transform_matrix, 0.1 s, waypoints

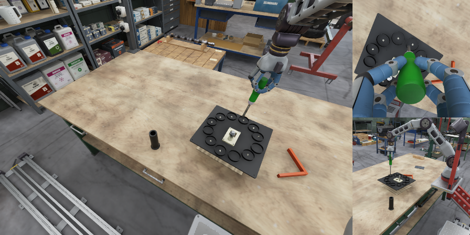R 867 178 298, -2 0 -100, 46 -89 -1, 11, tips 21 -14 144, 18 13 145, -18 4 141, -18 -5 142. Base. Head 30 48. Camera 248 229 684, 58 33 -74, 50 -87 0
matrix: 0.887 0.462 -0.021 0.867 0.462 -0.887 0.001 0.178 -0.019 -0.010 -1.000 0.298; gripper: 0.011; thumb: 0.021 -0.014 0.144; index: 0.018 0.013 0.145; middle: -0.018 0.004 0.141; ring: -0.018 -0.005 0.142
base: 0.000 0.000 0.000
head: 0.518 0.838

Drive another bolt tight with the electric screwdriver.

matrix: 0.886 0.462 -0.038 0.868 0.462 -0.887 0.012 0.159 -0.028 -0.028 -0.999 0.289; gripper: 0.000; thumb: 0.019 0.012 0.129; index: 0.018 -0.026 0.118; middle: -0.018 -0.025 0.120; ring: -0.018 0.025 0.119
head: 0.512 0.838
